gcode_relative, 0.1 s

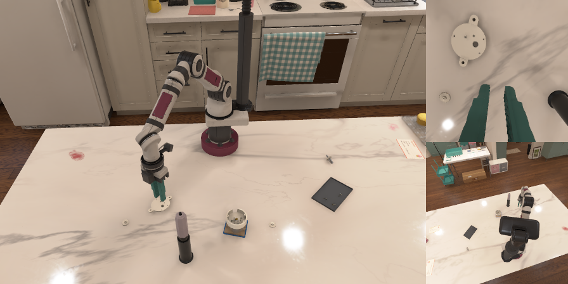R 416 -219 139, 1 1 -100, 59 81 1, 18. Camera 1133 -48 964, -77 1 -64, 3 100 -2

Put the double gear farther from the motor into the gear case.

G91 G1 X-0.7 Y-20.4 Z-8.5 A-0.3 B-0.3 C-2.5 S17.6
